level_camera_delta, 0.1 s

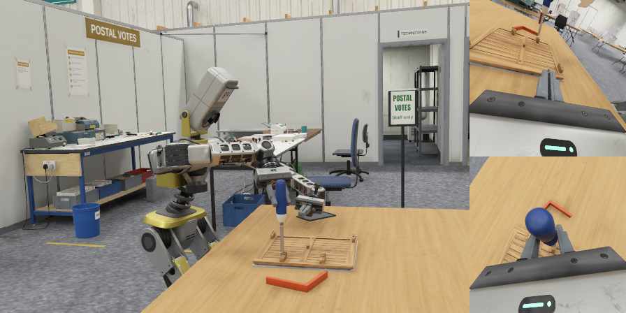R 131 322 1502, 19 69 -70, -96 0 -26, 33. L 242 450 1866, -45 17 -88, -89 -13 43, 2. Base. Camera 529, 0 12 99, 100 4 0

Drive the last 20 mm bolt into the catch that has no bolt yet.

R500499500500500500491 L494499479487510497503 B500500500
